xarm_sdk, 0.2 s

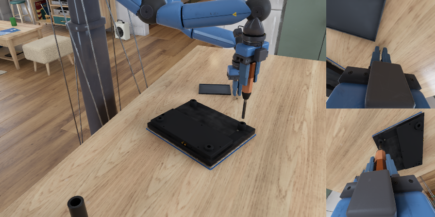R 656 -16 224, 0 1 -100, -42 -91 -1, 31. L 533 234 27, -1 1 -100, 83 56 0, 10. Base. Camera 923 -855 638, -51 69 -52, 82 58 -4
right.set_servo_cartesian([655.6, -15.5, 224.4, -179.6, -0.1, -25.0])
right.set_gripper_position(284)
left.set_servo_cartesian([532.7, 234.3, 27.0, -179.9, -0.5, 124.1])
left.set_gripper_position(92)
base.move(0.0, 0.0, 0.0)

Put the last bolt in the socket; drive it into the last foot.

right.set_servo_cartesian([655.5, -15.5, 225.6, -179.6, -0.1, -25.0])
right.set_gripper_position(0)
left.set_servo_cartesian([533.1, 234.4, 19.7, -180.1, -0.5, 123.4])
base.move(0.0, -0.1, 0.0)
